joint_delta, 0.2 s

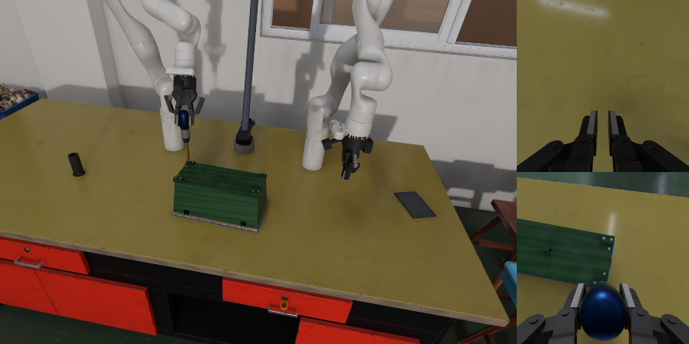R joints -46 20 -110 115 45 63 107, 370 -136 314, 42 6 -90, 13 -99 0, 35. L joints -42 18 -36 103 12 62 82, 432 422 232, 0 0 -100, -99 -17 0, 11. Camera 1310 262 809, -81 -11 -58, -17 98 5

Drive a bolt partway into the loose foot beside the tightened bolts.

R499501499501501500499490
